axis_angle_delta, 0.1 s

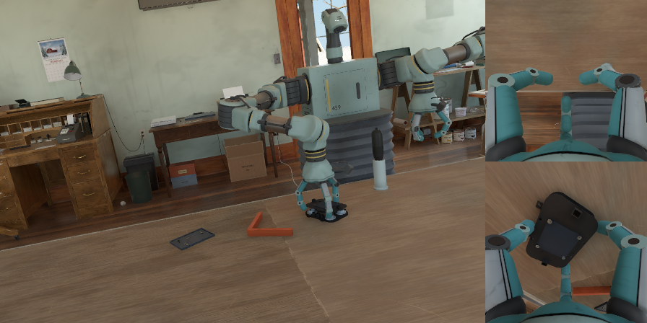R 494 -258 791, 0 2 -100, 49 -87 -2, 101, tips 0 -61 147, 50 28 146, -49 27 146. L 417 130 920, 0 1 -100, 49 -87 -1, 44, tips 0 30 133, 26 -15 132, -26 -15 132. Base. Camera 1575 -577 1247, -97 9 -24, 13 98 -15

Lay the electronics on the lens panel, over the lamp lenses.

right position: 0.0 0.0 0.0; gripper: 8.6; thumb: 0.0 0.3 0.0; index: -0.2 -0.1 0.1; middle: 0.2 -0.1 0.0
left position: 0.0 0.0 0.0; gripper: 4.4; thumb: 0.0 0.0 0.0; index: 0.0 -0.1 0.0; middle: 0.0 0.1 0.0
base: 0.0 0.0 0.0
